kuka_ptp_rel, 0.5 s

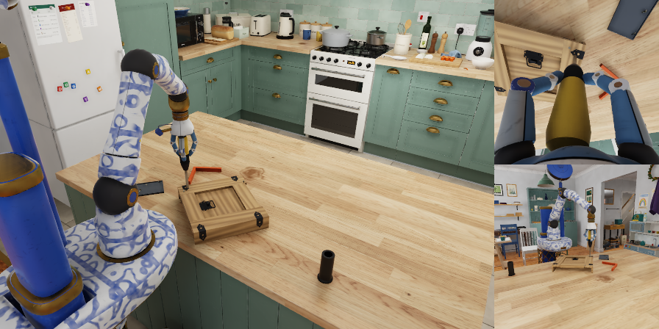R joints -15 28 11 98 -7 55 -10, 492 187 208, 0 -1 -100, 78 63 -1, 30, tips 0 -30 146, 18 8 145, -17 7 145. Torso joints 534. Base. Camera -387 -743 868, 71 51 -49, 58 -81 0

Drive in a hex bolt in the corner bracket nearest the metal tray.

PTP_REL {A1 -0.07, A2 0.16, A3 0.06, A4 -0.27, A5 0.09, A6 0.16, A7 0.07}
GRIP(14.3)
